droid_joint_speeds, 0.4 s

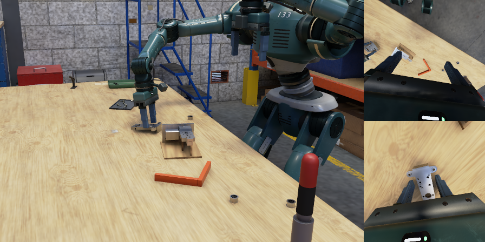R joints 83 33 -104 75 -83 70 -84, 523 -179 793, -8 11 -99, 82 57 0, 54. L joints 105 45 -78 113 -71 106 -108, 381 170 1079, 0 0 -100, 0 100 0, 110. Torso joints 357. Base. Camera 1233 1078 1267, -53 -79 -31, -83 56 1

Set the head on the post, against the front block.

[-0.05, -0.02, -0.01, -0.02, -0.02, -0.05, 0.00, 0.51, 0.00, 0.00, 0.00, 0.00, 0.00, 0.00, 0.00, 0.00, 0.000, 0.000, 0.000, 0.000]
